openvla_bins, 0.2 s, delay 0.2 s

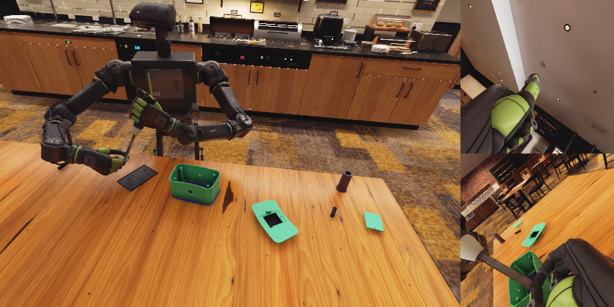R -363 7 856, 67 -12 73, 67 51 -54, 0, tips 18 39 106, 19 51 108, 7 45 63, -10 43 56, -22 42 51. L -326 -187 812, -80 -58 14, 20 -5 98, 0, tips 54 -100 78, 21 -40 75, 6 -35 72, -11 -33 71, -28 -43 77. Base. Camera 748, 5 -80 -59

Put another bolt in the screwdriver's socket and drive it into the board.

127 130 129 128 128 128 0 127 126 129 127 130 129 128 128 128 128 128 128 128 128 128 128 128 128 128 128 128 0 128 128 128 128 128 128 128 128 128 128 128 128 128 128 128 128 128 128
